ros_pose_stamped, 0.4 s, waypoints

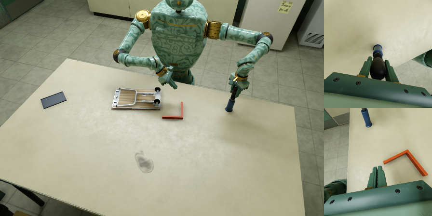R 469 83 881, 0 67 -74, 100 -1 0, 2. L 451 443 913, 1 -1 -100, -72 -69 0, 34. Base. Camera 1462 286 1854, -62 -18 -76, -28 96 1
right_pose: {position: {x: 0.4693, y: 0.0834, z: 0.8814}, orientation: {x: -0.662, y: -0.658, z: -0.253, w: 0.253}}
right_gripper: {position: 0.0020}
left_pose: {position: {x: 0.4510, y: 0.4433, z: 0.9126}, orientation: {x: 0.920, y: -0.391, z: 0.007, w: 0.003}}
left_gripper: {position: 0.0340}
base: {forward: 0.0000, left: 0.0000, turn_left: 0.000}

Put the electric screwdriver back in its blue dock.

right_pose: {position: {x: 0.4692, y: 0.0832, z: 0.8815}, orientation: {x: -0.662, y: -0.658, z: -0.254, w: 0.253}}
right_gripper: {position: 0.0060}
left_pose: {position: {x: 0.4499, y: 0.4444, z: 0.9026}, orientation: {x: 0.922, y: -0.387, z: 0.006, w: 0.003}}
left_gripper: {position: 0.0242}
